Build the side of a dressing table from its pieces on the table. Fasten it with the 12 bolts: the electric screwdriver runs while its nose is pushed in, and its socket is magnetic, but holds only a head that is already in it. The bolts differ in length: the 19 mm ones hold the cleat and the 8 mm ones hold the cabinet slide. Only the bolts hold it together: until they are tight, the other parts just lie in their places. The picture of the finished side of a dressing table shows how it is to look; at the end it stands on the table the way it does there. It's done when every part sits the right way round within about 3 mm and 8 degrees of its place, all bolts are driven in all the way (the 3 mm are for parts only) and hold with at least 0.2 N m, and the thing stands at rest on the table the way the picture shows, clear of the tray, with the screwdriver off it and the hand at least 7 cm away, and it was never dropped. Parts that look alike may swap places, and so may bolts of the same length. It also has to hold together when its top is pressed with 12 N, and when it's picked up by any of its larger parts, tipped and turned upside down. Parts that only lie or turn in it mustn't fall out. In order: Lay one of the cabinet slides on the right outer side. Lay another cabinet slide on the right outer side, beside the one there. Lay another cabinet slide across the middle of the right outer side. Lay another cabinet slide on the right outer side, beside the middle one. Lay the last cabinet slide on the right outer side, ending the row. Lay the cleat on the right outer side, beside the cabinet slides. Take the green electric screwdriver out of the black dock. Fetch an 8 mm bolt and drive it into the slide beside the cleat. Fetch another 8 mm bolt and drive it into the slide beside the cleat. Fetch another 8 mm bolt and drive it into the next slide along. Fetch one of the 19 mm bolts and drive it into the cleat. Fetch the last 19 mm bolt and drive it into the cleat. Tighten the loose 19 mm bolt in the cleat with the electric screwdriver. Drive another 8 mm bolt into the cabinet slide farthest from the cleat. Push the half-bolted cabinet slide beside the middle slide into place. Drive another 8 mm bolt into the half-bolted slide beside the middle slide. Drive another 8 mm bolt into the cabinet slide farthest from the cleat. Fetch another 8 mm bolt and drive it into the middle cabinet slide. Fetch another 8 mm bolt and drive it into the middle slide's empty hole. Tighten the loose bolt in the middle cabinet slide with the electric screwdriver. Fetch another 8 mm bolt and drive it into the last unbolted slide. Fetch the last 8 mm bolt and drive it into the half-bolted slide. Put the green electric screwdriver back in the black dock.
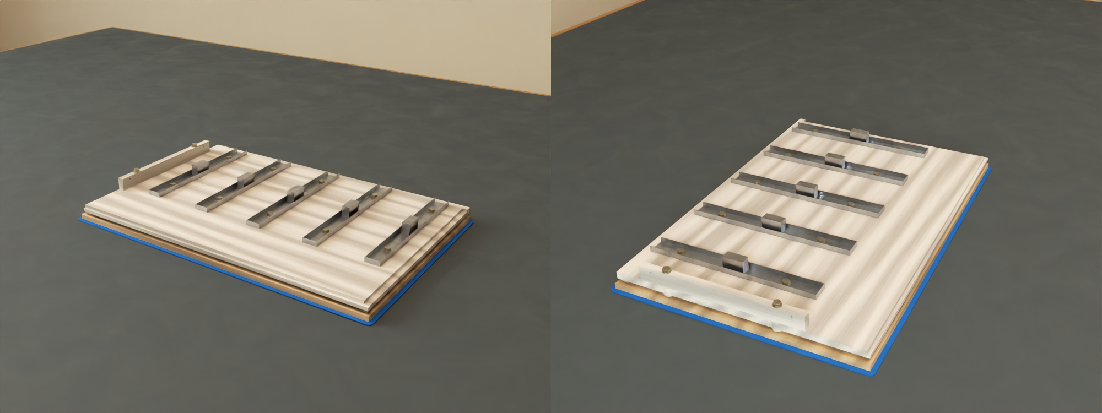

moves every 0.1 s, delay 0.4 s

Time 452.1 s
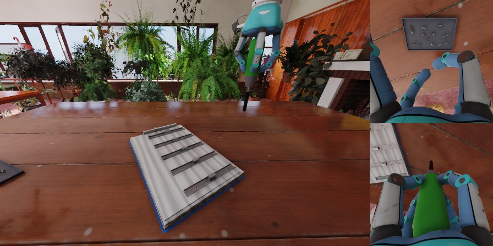C525 R549503337500600500594500465028t500479622i520500622m500520623r479500622e614453304 L380528298500600499590500543010t500512611i596500608m500489611r410500614e375461227 E476525

Ri461503468r538503470 L501499500r497500497
Ri461503468r538503470
Ri461503468r539503470 L500498499
Ri461503468r539503470
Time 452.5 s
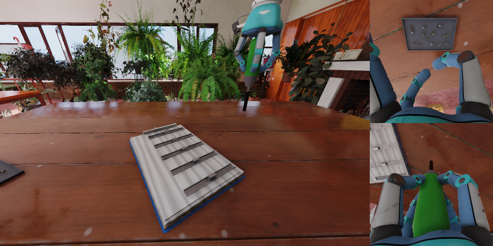C525 R549503337500600500594500465028t500479622i520500622m500520623r479500622e614453304 L380528298500600499590500543010t500512611i596500608m500489611r407500611e375461227 E476525

Ri461503468r538503470
Ri461503468r538503470
Ri461503468r538503470
Ri461503468r538503470
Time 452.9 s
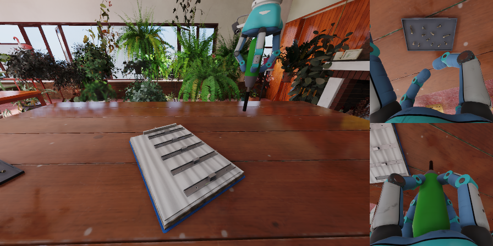C525 R549503337500600500594500465028t500479622i520500622m500520623r479500622e614453304 L380528298500600499590500543010t500512611i596500608m500489611r407500611e375462227 E476525

Ri461503468r538503470
Ri461503468m500457460r538503470
Ri461503468r538503470
Ri461503468r538503470
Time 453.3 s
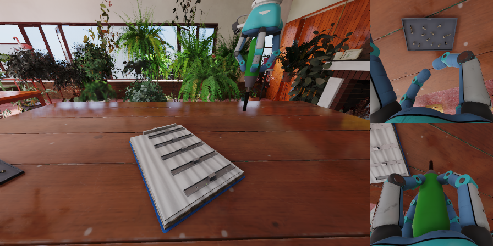C525 R549503337500600500594500465028t500479622i520500622m500520623r479500622e614453304 L380528298500600499590500543010t500512611i596500608m500489611r407500611e375461227 E476525

Ri461503468r538503470
Ri461503468r538503470
Ri461503468r538503470
Ri461503468r538503470
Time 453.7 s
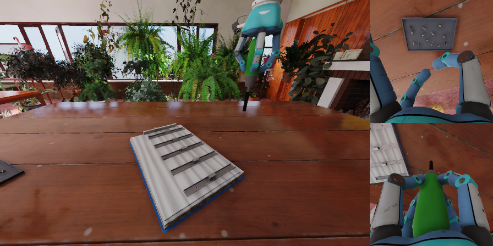C525 R549503337500600500594500465028t500479622i520500622m500520623r479500622e614453304 L380528298500600499590500543010t500512611i596500608m500489611r407500611e375461227 E476525

Ri461503468r538503470
Ri461503468r538503470
Ri461503468r538503470
Ri461503468r538503470
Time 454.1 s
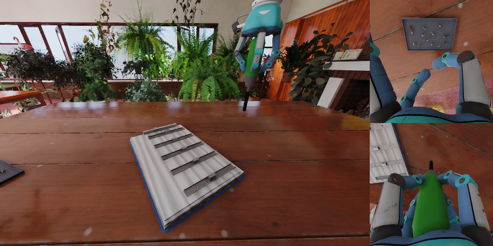C525 R549503337500600500594500465028t500479622i520500622m500520623r479500622e614453304 L380528298500600499590500543010t500512611i596500608m500489611r407500611e375461227 E476525

Ri461503468r538503470
Ri461503468r538504470
Ri461503469r538504471
Ri461503469r538504471
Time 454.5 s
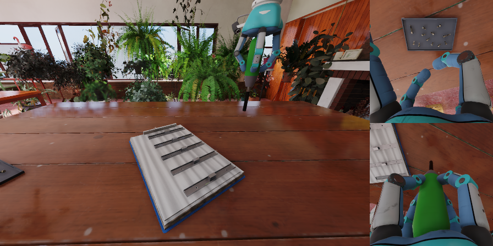C525 R549503337500600500594500465028t500479622i520500622m500520623r479500622e614453304 L380528298500600499590500543010t500512611i596500608m500489611r407500611e375461227 E476525

Ri461503469r538504471
Ri461503469r538504471
Ri461503469r538504471
Ri461503469r538504471
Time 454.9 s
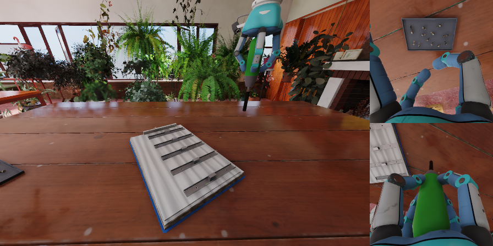C525 R549503337500600500594500465028t500479622i520500622m500520623r479500622e614453304 L380528298500600499590500543010t500512611i596500608m500489611r407500611e375461227 E476525

Ri461503469r538504471
Ri461503469r538504471
Ri461503469r538504471
Ri461503469r538504471
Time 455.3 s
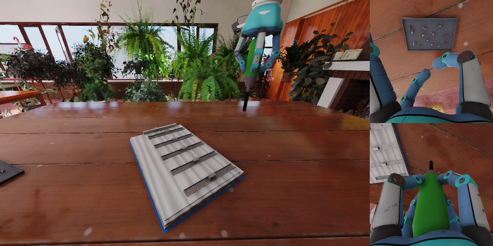C525 R549503337500600500594500465028t500479622i520500622m500520623r479500622e614453304 L380528298500600499590500543010t500512611i596500608m500489611r407500611e375461227 E476525

Ri461503469r538504471
Ri461503469r538504471
Ri461503469r538504471
Ri461503469r538504471
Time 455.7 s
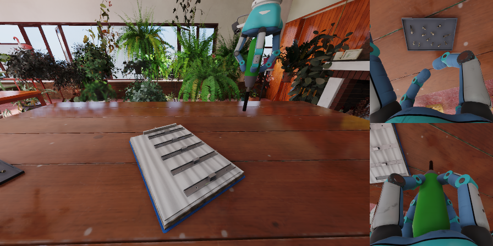C525 R549503337500600500594500465028t500479622i520500622m500520623r479500622e614453304 L380528298500600499590500543010t500512611i596500608m500489611r407500611e375461227 E476525

Ri461503469r538504471
Ri461504469r538504471
Ri461504469r538504471
Ri461504469r538504471
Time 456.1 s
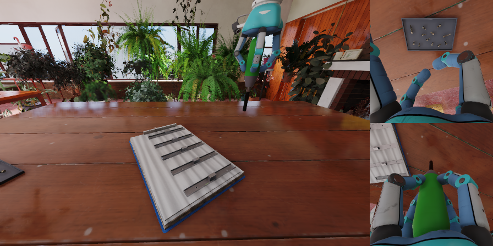C525 R549503337500600500594500465028t500479622i520500622m500520623r479500622e614453304 L380528298500600499590500543010t500512611i596500608m500489611r407500611e375461227 E476525

Ri461504469r538504471
Ri461504469r538504471
Ri461504469r538504471
Ri461504469r538504471
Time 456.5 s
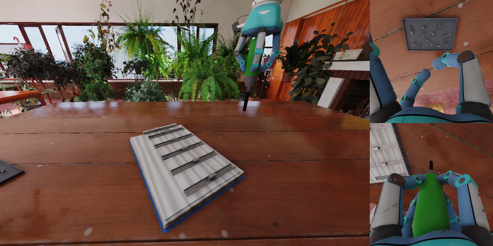C525 R549503337500600500594500465028t500479622i520500622m500520623r479500622e614453304 L380528298500600499590500543010t500512611i596500608m500489611r407500611e375461227 E476525

Ri461504469r538504471
Ri461504469r538504471 L501501498501504500500
Ri461504469r538504471 L501506496501511500500
Ri461504469r538504471 L502512494500519500500
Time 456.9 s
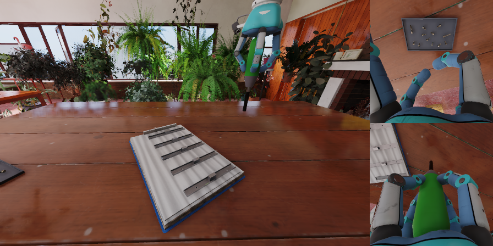C525 R549503337500600500594500465028t500479622i520500622m500520623r479500622e614453304 L380528298500600499590500543010t500512611i596500608m500489611r407500611e375461227 E476525

Ri461504469r538504471 L503518493500527500500
Ri461504469r538504471 L503521492500531500500
Ri461504469r538504471 L503522491500533500500
Ri461504469r538504471 L503521491500534500500
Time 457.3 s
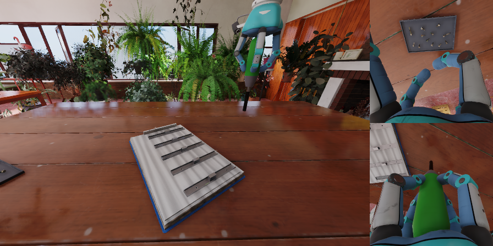C525 R549503337500600500594500465028t500479622i520500622m500520623r479500622e614453304 L380530297500600500595500532010t500512611i596500608m500489611r407500611e375462226 E476525

Ri461504469r538504471 L503522491500535500500
Ri461504469r538504471 L502522491500535500500
Ri461504469r538504471 L502522492501534500500
Ri461504469r538504471 L502520492500532500500
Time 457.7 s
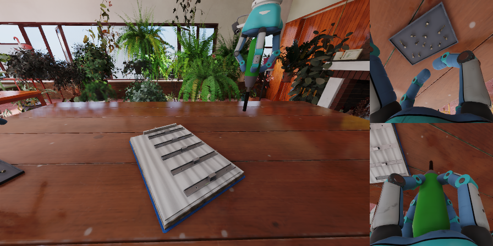C525 R549503337500600500594500465028t500479622i520500622m500520623r479500622e614453304 L381540294500600500599500485010t500512611i596500608m500489611r407500611e373467225 E476525

Ri461504469r538504471 L503517492500528500500e499506499
R501497499i461504469r538504471 L503514494500523500500
Ri461504469r538504471 L502510495500517500500
Ri461504469r538504471 L501505497500510500500
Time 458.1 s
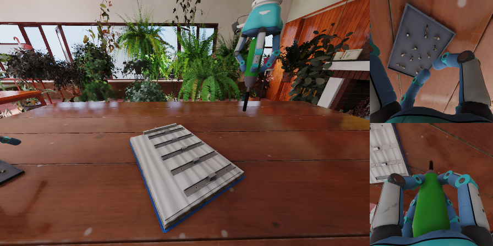C525 R549503337500600500594500465028t500479622i520500622m500520623r479500622e614453304 L382551290500600500578500437010t500512611i596500608m500489611r407500611e372472223 E476525

Ri461504469r538504471
Ri461504469r538504471
Ri461504469r538504471
Ri461504469r538504471
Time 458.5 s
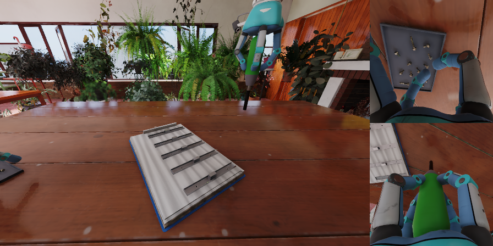C525 R549503337500600500594500465028t500479622i520500622m500520623r479500622e614453304 L383556288500600500554500416010t500512611i596500608m500489611r407500611e371474222 E476525

Ri461504469r538504471
Ri461504469r538504471
Ri461504469r538504471
Ri461504469r538504471
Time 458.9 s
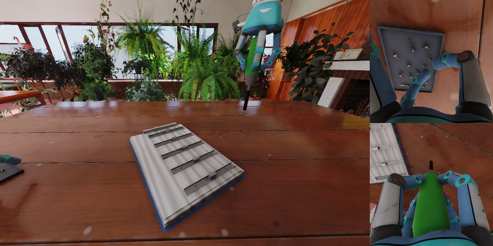C525 R549503337500600500594500465028t500479622i520500622m500520623r479500622e614453304 L383556288500600500553500415010t500512611i596500608m500489611r407500611e371475223 E476525

Ri461504469r538504471
Ri461504469r538504471
Ri461504469r538504471
Ri461504469r538504471
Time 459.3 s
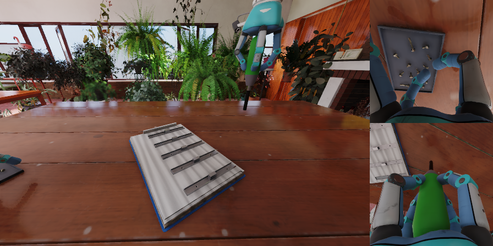C525 R549503337500600500594500465028t500479622i520500622m500520623r479500622e614453304 L383556288500600500553500415010t500512611i596500608m500489611r407500611e371475223 E476525

Ri461504469r538504471
Ri461504469r538504471
Ri461504469r538504471
Ri461504469r538504471
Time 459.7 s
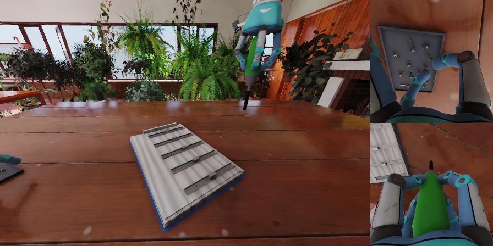C525 R549503337500600500594500465028t500479622i520500622m500520623r479500622e614453304 L383556288500600500553500415010t500512611i596500608m500489611r407500611e371475223 E476525

Ri461504469r538504471
Ri461504469r538504471
Rt500530479i461504469r538504471
Ri461504469r538504471
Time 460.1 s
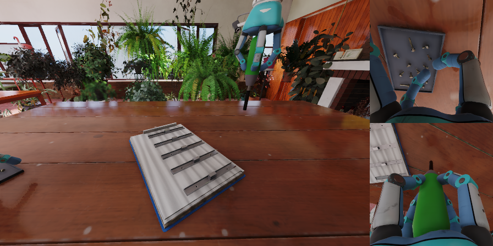C525 R549503337500600500594500465028t500479622i520500622m500520623r479500622e614453304 L383556288500600500553500415010t500512611i596500608m500489611r407500611e371475223 E476525

Ri461504469r538504471
Ri461504469m501457459r538504471
Ri461504469m501457459r538504471
Ri461504469m501457460r538504471
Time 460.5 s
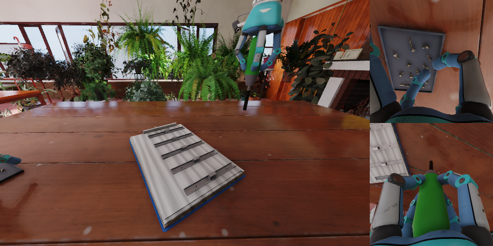C525 R549503337500600500594500465028t500479622i520500622m500520623r479500622e614453304 L383556288500600500553500415010t500512611i596500608m500489611r407500611e371475223 E476525

Ri461504469r538504471
Ri461504469m501457460r538504471
Ri461504469m501457460r538504471
Ri461504469m501457460r538504471
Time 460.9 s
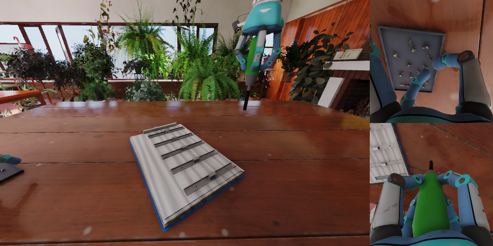C525 R549503337500600500594500465027t500479622i520500622m500520623r479500622e614453304 L383556288500600500553500415010t500512611i596500608m500489611r407500611e371475223 E476525

Ri461504469m501457460r538504471
Ri461504469m501457460r538504471
Ri461504469m501457460r538504471
Ri461504469m501457460r538504471
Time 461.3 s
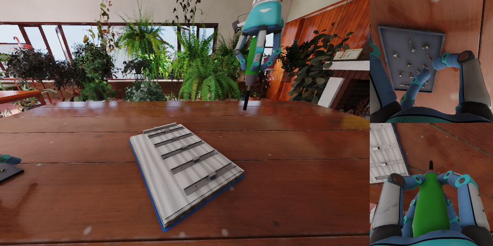C525 R549503337500600500594500465028t500479622i520500622m500520623r479500622e614453304 L383556288500600500553500415010t500512611i596500608m500489611r407500611e371475223 E476525

Ri461504469m501457460r538504471
Ri461504469m501457460r538504471
Ri461504469m501457460r538504471
Ri461504469m501457460r538504471
Ri461504469m501457460r538504471
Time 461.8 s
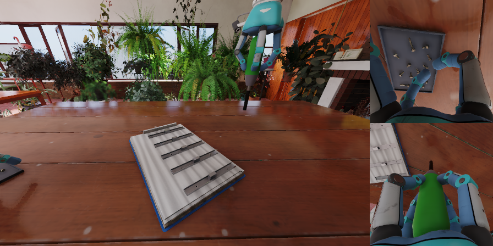C525 R549503337500600500594500465028t500479622i520500622m500520623r479500622e614453304 L383556288500600500553500415010t500512611i596500608m500489611r407500611e371475223 E476525

Ri461504469m501457460r538504471
Ri461504469m501457460r538504471
Ri461504469m501457460r538504471
Ri461504469m501457460r538504471
Ri461504469m501457460r538504471
Ri461504469m501457460r538504471
Ri461504469m501457460r538504471
Ri461504469m501457460r538504471
Ri461504469m501457460r538504471
Ri461504469m501457460r538504471
Ri461504469m501457460r538504471
Ri461504469m501457460r538504471
Ri461504469m501457460r538504471
Ri461504469m501457460r538504471
Ri461504469m501457460r538504471
Ri461504469m501457460r538504471
Ri461504469m501457460r538504471
Ri461504469m501457460r538504471
Ri461504469m501457460r538504471 L501502500
Ri461504469m501457460r538504471 L502507502501501499500
Ri461504469m501457460r538504471 L502510502
Ri461504469m501457460r538504471 L501510501500501500500
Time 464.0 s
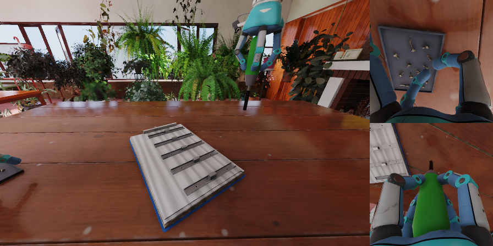C525 R549503337500600500594500465028t500479622i520500622m500520623r479500622e614453304 L383556288500600500553500415010t500512611i596500608m500489611r407500611e371475223 E476525

Ri461504469m501457460r538504471 L501509500
Ri461504469m501457460r538504471 L500507500
Ri461504469m501457460r538504471 L500503499
Ri461504469m501457460r538504471 L500500499
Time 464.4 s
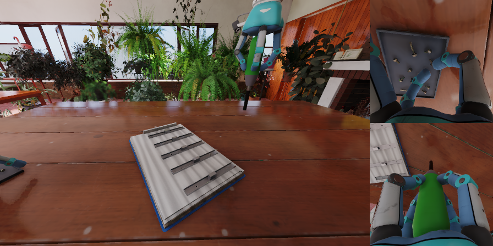C525 R549503337500600500594500465028t500479622i520500622m500520623r479500622e614453304 L383560289501600500553500415010t500512611i596500608m500489611r407500611e372477223 E476525

Ri461504469m501457460r538504471
Ri461504469m501457460r538504471
Ri461504469m501457460r538504471
Ri461504469m501457460r538504471
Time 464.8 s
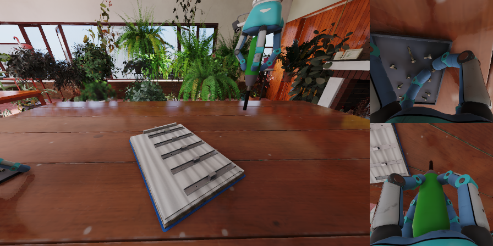C525 R549503337500600500594500465028t500479622i520500622m500520623r479500622e614453304 L383563289500600500552500415010t500512611i596500608m500489611r407500611e373479225 E476525

Ri461504469m501457460r538504471
Ri461504469m501457460r538504471
Ri461504469m501457460r538504471 L500499499
Ri461504469m501457460r538504471 L500500499
Ri461504469m501457460r538504471 L500501499
Ri461504469m501457460r538504471 Lt500501500
Ri461504469m501457460r538504471 L500501499
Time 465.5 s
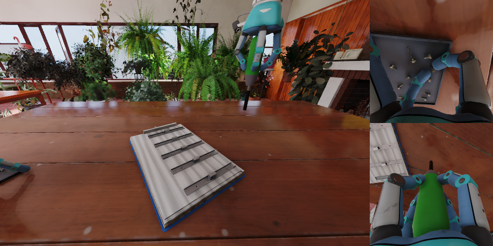C525 R549503337500600500594500465028t500479622i520500622m500520623r479500622e614453304 L383563289500600500552500415010t500512611i596500608m500489611r407500611e373479225 E476525

Ri461504469m501457460r538505471
Ri461504469m501457460r538505471 Lm500499501
Ri461504469m501457460r538505471
Ri461504469m501457460r538505471
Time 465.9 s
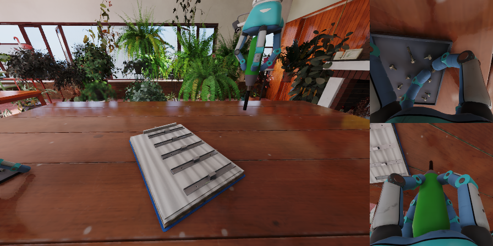C525 R549503337500600500594500465028t500479622i520500622m500520623r479500622e614453304 L383564290500600500552500415010t500512611i596500608m500489611r407500611e373479225 E476525

Ri461504469m501457460r538505471 Lt500500501m500500501
Ri461504469m501457460r538505471 Lt500496501m500504501
Ri461504469m501457460r538505471
Ri461504469m501457460r538505471 L500502499t500496500m500504500
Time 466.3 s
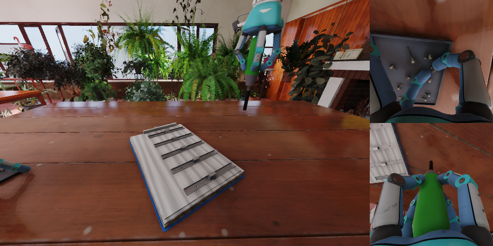C525 R549503337500600500594500465028t500479622i520500622m500520623r479500622e614453304 L383564290500600500552500415010t500512610i596500608m500489610r407500611e373479225 E476525

Ri461504469m501457460r538505471 Lt500496500m500505500
Ri461504469m501457460r538505471 Lt500501501
Ri461504469m501457460r538505471 Lt500500501m500501500
Ri461504469m501457460r538505471 L501501498t500498498i497500503m500503497r499500499
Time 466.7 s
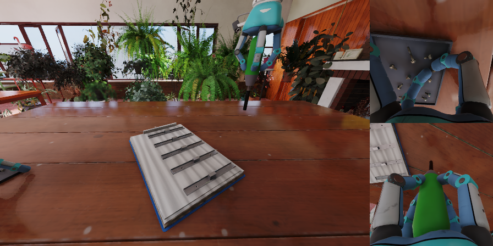C525 R549503337500600500594500465028t500479622i520500622m500520623r479500622e614453304 L383564290500600500552500415004t500509611i596500608m500492611r407500611e373479225 E476525

Ri461504469m501457460r538505471 Li495500504r501500501
Ri461504469m501457460r538505471 Lt500497499i495500504m500504498r503500502e499509497
Ri461504469m501457460r538505471 Lt500497499i495500504m500505498r503500502
Ri461504469m501457460r538505471 L500498498i495500504m500506497r503500502
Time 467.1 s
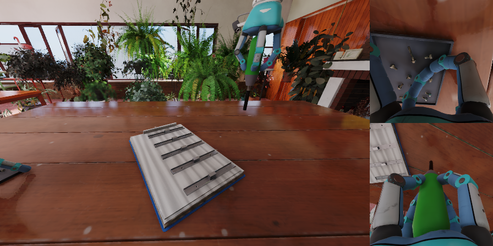C525 R549503337500600500594500465028t500479622i520500622m500520623r479500622e614453304 L383564290500600501552500415000t500507610i596500608m500495610r407500611e373479225 E476525

Ri461504469m501457460r538505471 L500494499t500496498i495500504m500507496r506500504
Ri461504469m501457460r538505471 L499489498t500495496i494500504m500508494
Ri461504469m501457460r538505471 L497484497t500494496i495500503m500509494r506500504
Ri461504469m501457460r538505471 L496483496t500493495i496500503m500510492r506500503
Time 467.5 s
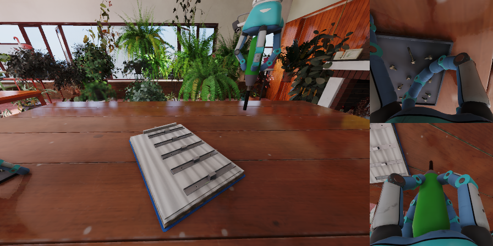C525 R549503337500600500594500465028t500479622i520500622m500520623r479500622e614453304 L383564290500600500552500415000t500506610i591500613m500494610r409500613e372481224 E476525

Ri461504469m501457460r538505471 L496484497i495500503r506500503
Ri461504469m501457460r538505471 L498489498i496500502r505500503
Ri461504469m501457460r538505471 L500495498i499500500r505500503
Ri461504469m501457460r538505471 Li498500501
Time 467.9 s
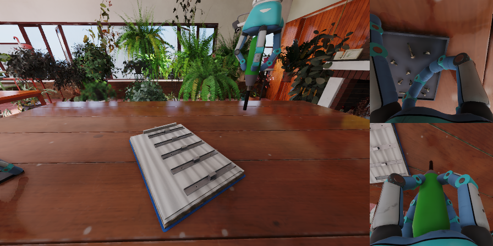C525 R549503337500600500594500465028t500479622i520500622m500520623r479500622e614453304 L383560289500600500552500415000t500506611i585500617m500495611r415500617e372479223 E476525

Ri461504469m501457460r538505471 Li497500502
Ri461504469m501457460r538505471 Li496500502
Ri461504469m501457460r538505471 Li498500501
Ri461504469m501457460r538505471
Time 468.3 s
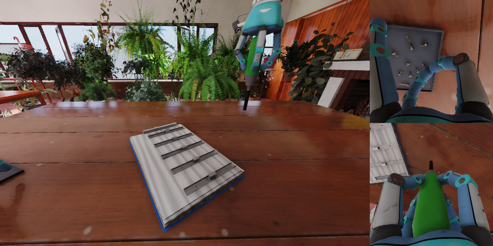C525 R549503337500600500594500465028t500479622i520500622m500520623r479500622e614453304 L382556288500600500552500415000t500506611i580500620m500495611r421500621e371477221 E476525

Ri461505469m501457460r538505471 Li499500500
Ri461505469m501457460r538505471
Ri461505469m501457460r538505471
Ri461505469m501457460r538505471 Li499500500
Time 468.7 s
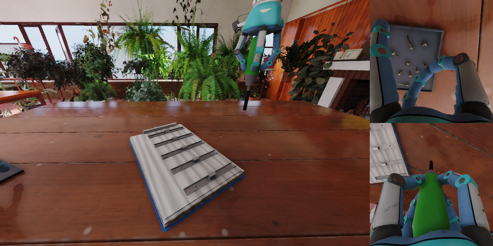C525 R549503337500600500594500465028t500479622i520500622m500520623r479500622e614453304 L382556288500600500552500415000t500506611i577500621m500495611r424500622e371477221 E476525

Ri461505469m501457460r538505471
Ri461505469m501457460r538505471
Ri461505469m501457460r538505471
Ri461505469m501457460r538505471
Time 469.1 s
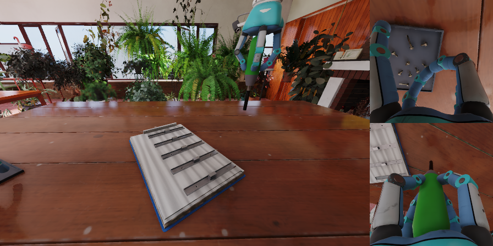C525 R549503337500600500594500465028t500479622i520500622m500520623r479500622e614453304 L382556288500600500552500415000t500506611i576500622m500495611r424500622e371477221 E476525

Ri461505469m501457460r538505471
Ri461505469m501457460r538505471
Ri461505469m501457460r538505471
Ri461505469m501457460r538505471
